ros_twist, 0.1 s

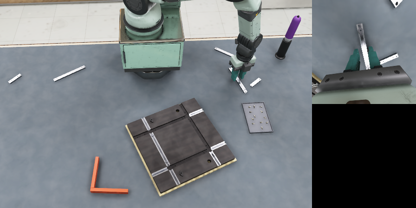R 115 381 24, 0 0 -100, -27 96 0, 28. Camera 1001 -31 1071, -58 3 -81, 5 100 0

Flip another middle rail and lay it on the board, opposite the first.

twist: {linear: {x: 0.002, y: 0.007, z: -0.009}, angular: {x: 0.00, y: 0.00, z: 0.00}}
gripper: {position: 0.031}
